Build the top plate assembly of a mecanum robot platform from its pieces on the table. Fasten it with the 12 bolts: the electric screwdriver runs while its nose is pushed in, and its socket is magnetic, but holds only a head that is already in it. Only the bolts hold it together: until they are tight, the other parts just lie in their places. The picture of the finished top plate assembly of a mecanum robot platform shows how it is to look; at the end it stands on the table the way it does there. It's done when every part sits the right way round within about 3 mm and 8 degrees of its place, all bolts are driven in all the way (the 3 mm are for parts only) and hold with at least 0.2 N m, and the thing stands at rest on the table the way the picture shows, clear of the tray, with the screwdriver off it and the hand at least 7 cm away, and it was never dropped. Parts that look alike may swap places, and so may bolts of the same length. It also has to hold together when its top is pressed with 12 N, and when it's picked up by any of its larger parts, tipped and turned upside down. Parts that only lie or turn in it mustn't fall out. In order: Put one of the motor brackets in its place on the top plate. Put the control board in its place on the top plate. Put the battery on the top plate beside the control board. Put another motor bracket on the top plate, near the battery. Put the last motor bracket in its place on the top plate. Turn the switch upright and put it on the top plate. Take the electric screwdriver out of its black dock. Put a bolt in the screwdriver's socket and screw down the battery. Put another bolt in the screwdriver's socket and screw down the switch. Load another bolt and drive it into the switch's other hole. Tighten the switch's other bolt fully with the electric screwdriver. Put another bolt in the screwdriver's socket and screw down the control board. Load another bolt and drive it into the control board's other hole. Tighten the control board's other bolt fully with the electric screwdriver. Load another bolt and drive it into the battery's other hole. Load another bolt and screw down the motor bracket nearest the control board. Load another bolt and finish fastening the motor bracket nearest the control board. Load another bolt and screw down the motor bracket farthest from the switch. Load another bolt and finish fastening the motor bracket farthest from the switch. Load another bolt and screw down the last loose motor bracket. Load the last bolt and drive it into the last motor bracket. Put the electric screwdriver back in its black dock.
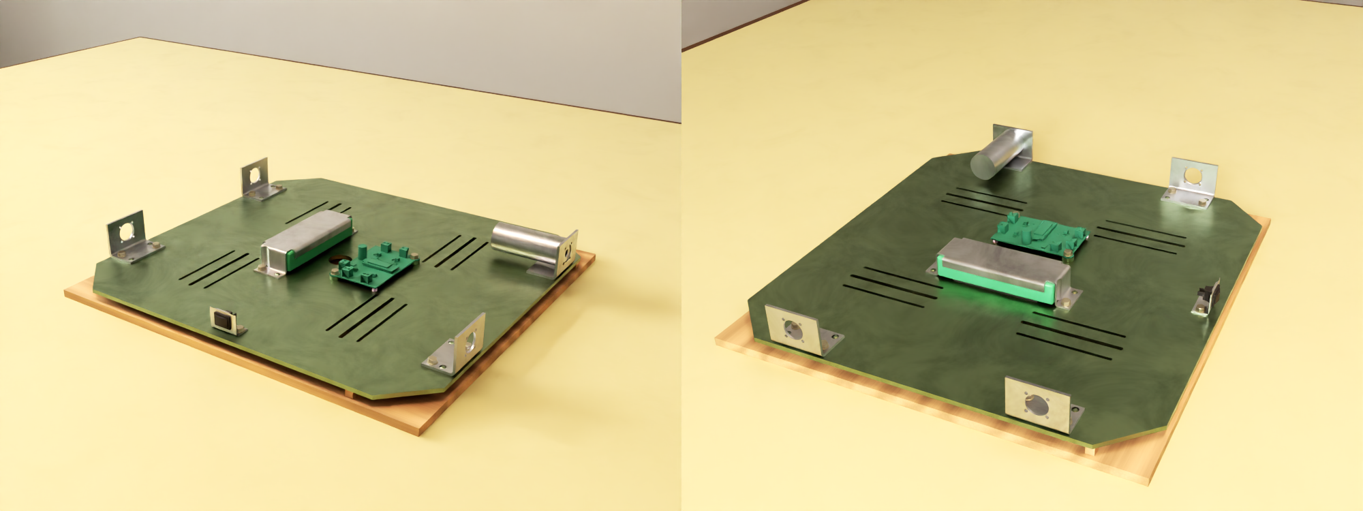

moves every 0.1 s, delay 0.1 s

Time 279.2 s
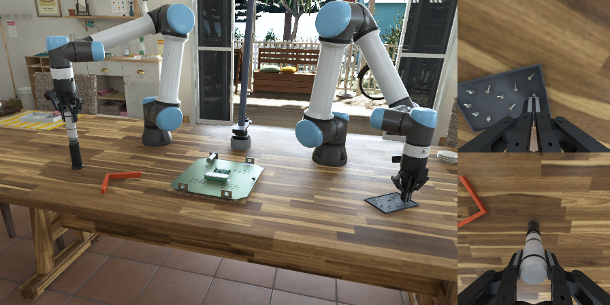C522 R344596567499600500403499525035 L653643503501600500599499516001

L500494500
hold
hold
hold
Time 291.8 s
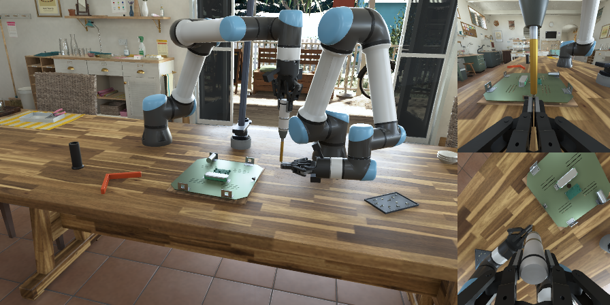C522 R549573532500600500445500584035 L552627531404506526526501597001

R502500499
R502500499
R502500499
hold
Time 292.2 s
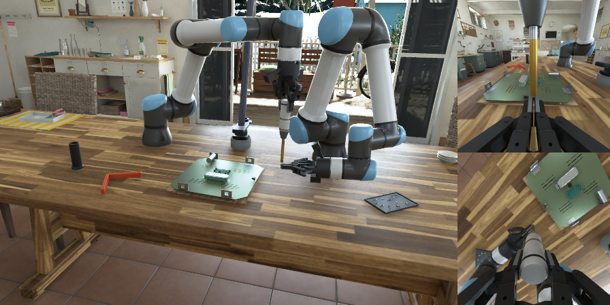C522 R550574532500600500445500584035 L552627531404507526526501597001

R501500500
hold
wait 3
R500500500499499500500
R500500500499495500500
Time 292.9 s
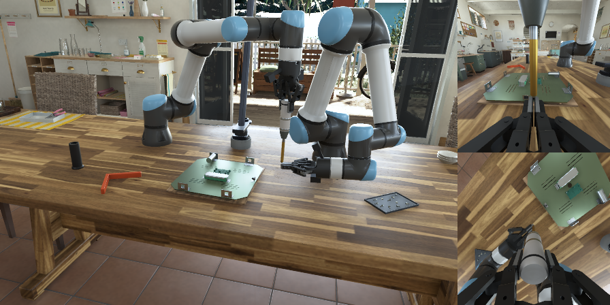C522 R550574532499600500445500584035 L552627531404507526526500597001

R500499500500491500500
R500499499500487500500
R500500500500483500500
R500500500500481500500
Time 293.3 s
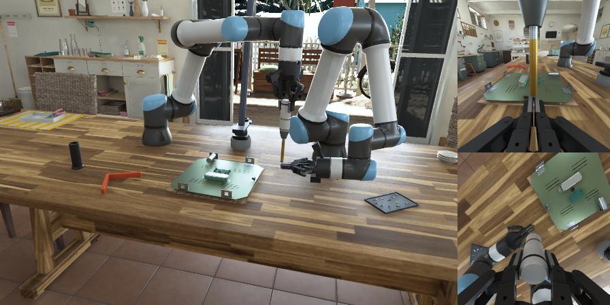C522 R550574532499600500435500576035 L552627531404506525526500597001

R500500500499481500500
R500499500500482500500
R499499500500482500500
R499499500500481500500
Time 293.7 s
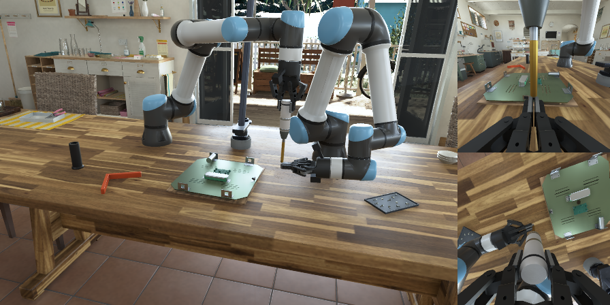C522 R550574532499600500417499555035 L552627531404506525526500597001

R500499500499481500500
R500499500500482500500
R500499499500482500500
R500499499500481500500
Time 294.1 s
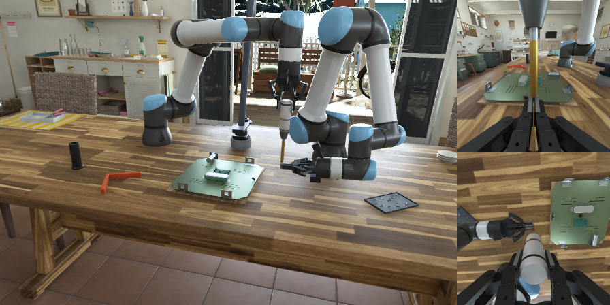C522 R550574532499600500405500530035 L552627531403506525526500597001

R500499500499482500500
R500499500499481500500
R500499500499482500500
R500499500499481500500 L500500501500500498500
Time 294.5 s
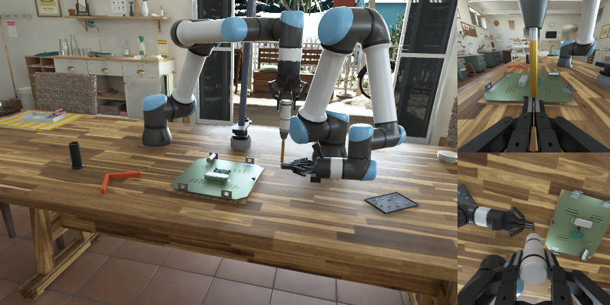C522 R550574532500600499400500502035 L552627531403506525526500597001

R500499500499482500500 L500499501499500496500
R500499500499482500500 L501499500499500495500
R499499500499482500500 L501499500498500494500
R499499500499484500500 L501499500498500493500
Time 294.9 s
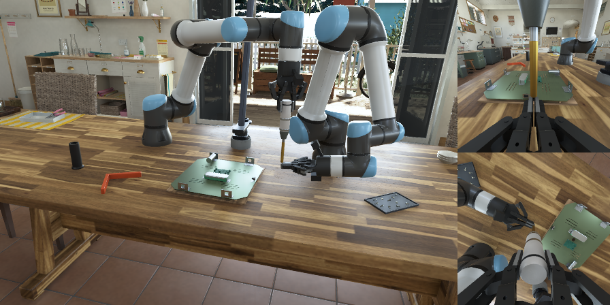C522 R550574532500600499403500474035 L553627531404511525525500597001

R499500500499487500500 L501499500498500493500
R500500500499490501500 L501499499498500494500
R500499499500493501500 L500499499499500496500
hold
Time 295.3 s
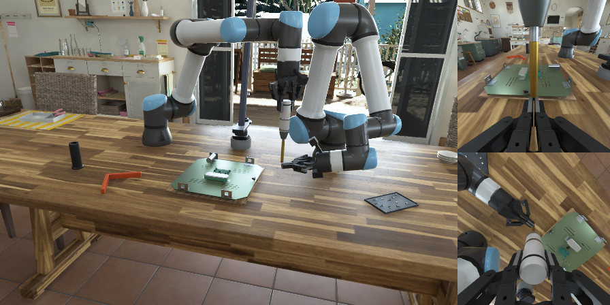C522 R550574532500600499411499454035 L553627531406522524525500597001

hold
hold
hold
hold
hold
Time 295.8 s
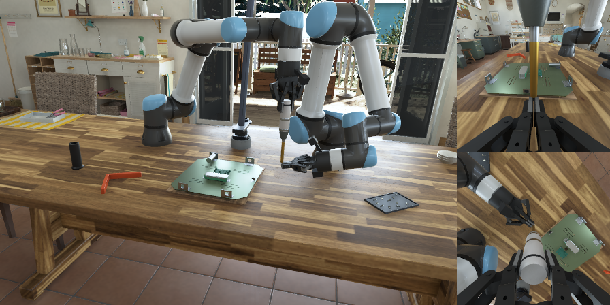C522 R550574532500600499412500453035 L553627531406523524525500597001

hold
hold
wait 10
L500500500500500500514
L500500500500500500512
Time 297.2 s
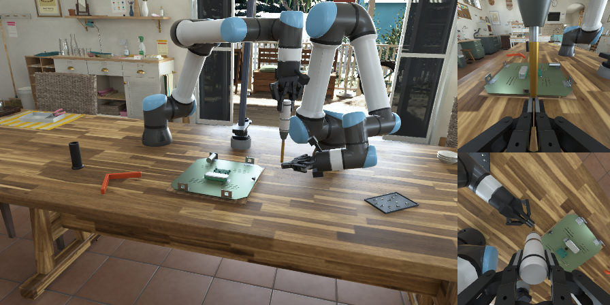C522 R550574532500600499412500453035 L553627531406523524525500597001

hold
hold
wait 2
R500498501
R500494501
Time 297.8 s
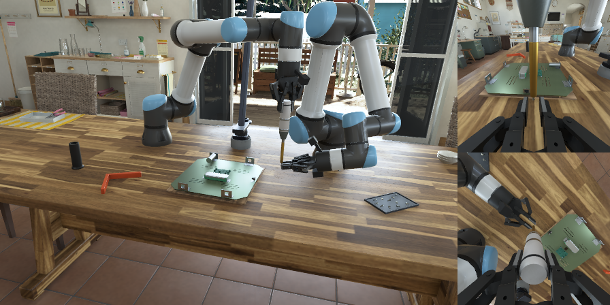C522 R550574532499600499412499453035 L553627531406523524525500597018

R496491501 L501500500
R484492502 L504500500
R471496503 L509499498501500499492
R460500505 L517498496503500496500
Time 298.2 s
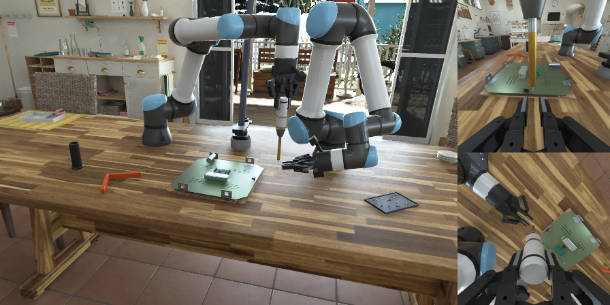C522 R543572533500600499412499453035 L555627531406523524525499597016

R454503505 L523499495506500493500
R452505503 L526501495509499490500
R452505502 L527502495511498487500
R452505503 L527503495511497485500
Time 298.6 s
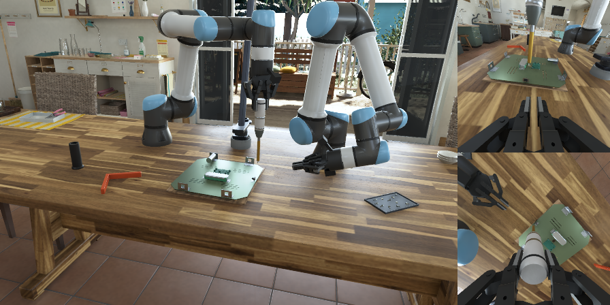C522 R525574534500600499412500453035 L564627529408531525522487597010

R452505504 L526503495511496485500
R451506504 L526504495511495485500
R450505504 L527504495511495485500
R452504505 L526503494510494485500
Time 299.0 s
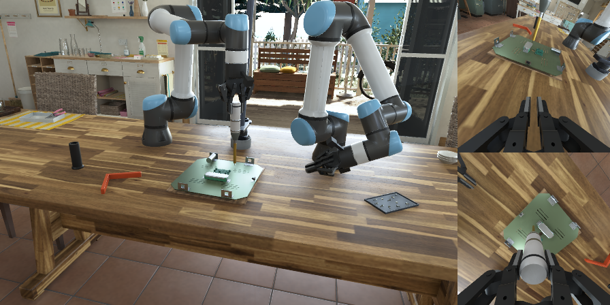C522 R504577536500600499412500453035 L576628527415546526511467594010

R453504505 L525502494510493485500
R458505504 L524503494510492485500
R465505504 L524504494510491485500
R475504503 L523503495509491485500
